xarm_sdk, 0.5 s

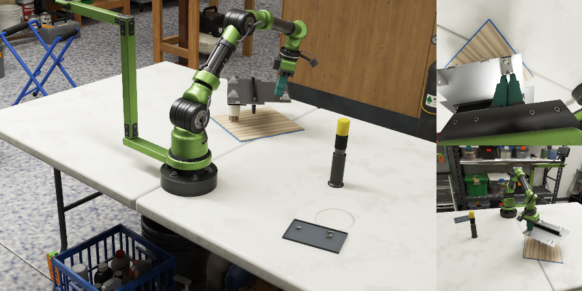R 486 29 914, -14 13 -98, -77 -64 2, 6. Camera -1131 -1054 1618, 69 58 -43, 65 -76 3
arm.set_servo_cartesian([485.8, 29.0, 914.1, 178.8, 10.9, -50.4])
arm.set_gripper_position(54)

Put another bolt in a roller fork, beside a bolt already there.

arm.set_servo_cartesian([485.2, 30.1, 914.3, 178.8, 10.9, -52.0])
arm.set_gripper_position(190)
